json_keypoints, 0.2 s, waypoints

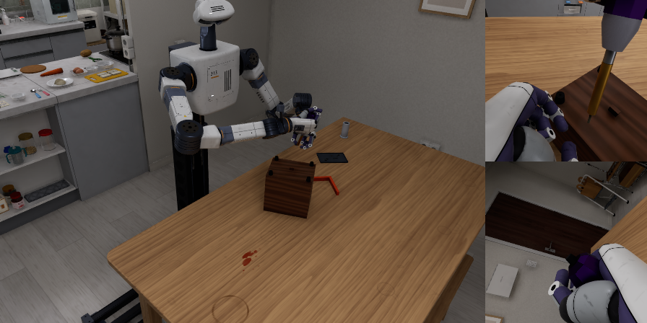R 565 117 428, -13 96 25, 96 19 -22, 0, tips 35 65 102, 20 37 68, 5 36 68, -9 31 65, -21 30 64. L 501 106 232, -8 -64 -76, -99 -7 16, 5, tips 18 -33 107, 18 -61 108, 6 -44 74, -10 -40 66, -22 -39 60. Base. Camera 1315 -1131 1065, -58 62 -53, 73 69 2
{"right": {"points": [580.3, 1.6, 398.0, 555.2, 114.9, 430.2, 574.4, 118.6, 425.7], "thumb": [35.1, 65.2, 101.8], "index": [20.1, 37.4, 68.4], "middle": [5.1, 35.9, 68.4], "ring": [-9.3, 31.2, 64.8], "little": [-20.9, 30.5, 63.8]}, "left": {"points": [509.7, 183.4, 323.6, 488.4, 105.4, 234.0, 512.7, 107.1, 230.2], "thumb": [18.0, -32.7, 106.8], "index": [18.3, -61.3, 108.0], "middle": [6.4, -43.5, 74.2], "ring": [-10.2, -40.1, 66.1], "little": [-21.5, -39.1, 59.8]}, "base": [0.0, 0.0, 0.000]}

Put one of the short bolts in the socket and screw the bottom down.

{"right": {"points": [575.4, -25.5, 403.6, 541.0, 86.7, 430.9, 560.2, 91.5, 427.9], "thumb": [33.5, 69.7, 99.1], "index": [21.6, 46.4, 56.4], "middle": [5.1, 44.9, 57.3], "ring": [-11.0, 42.5, 50.1], "little": [-21.5, 38.3, 44.7]}, "left": {"points": [511.6, 148.3, 332.6, 492.7, 77.8, 236.4, 517.3, 78.7, 234.2], "middle": [6.4, -43.6, 75.1], "ring": [-10.2, -40.1, 66.8], "little": [-21.4, -39.1, 59.9]}, "base": [0.0, 0.2, 0.000]}
